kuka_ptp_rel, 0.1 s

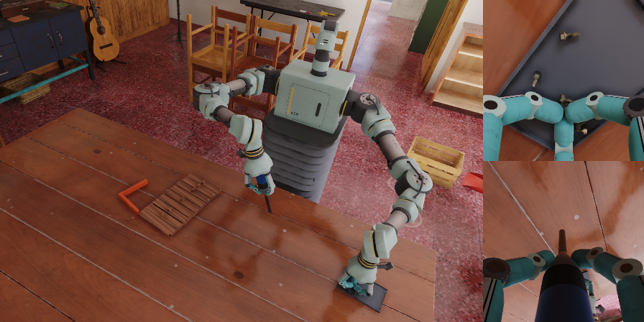R joints 96 18 -87 83 -103 97 90, 524 11 223, -8 31 -95, -57 76 30, 21, tips 0 -18 146, 16 8 146, -17 8 146. L joints 70 46 -79 66 -131 96 54, 575 394 -2, 1 0 -100, 45 89 0, 4, tips 0 11 128, 9 -4 128, -9 -4 128. Torso joints 314. Base. Camera 1290 244 997, -71 -30 -64, -45 89 8

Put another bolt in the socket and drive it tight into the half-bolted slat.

R: PTP_REL {A1 0.01, A2 0.05, A3 0.02, A4 0.11, A5 -0.01, A6 -0.01, A7 0.07}
R: GRIP(6.1)
L: PTP_REL {A1 0.49, A2 0.66, A3 -0.17, A4 1.14, A5 0.12, A6 0.45, A7 -0.71}
L: GRIP(10.4)
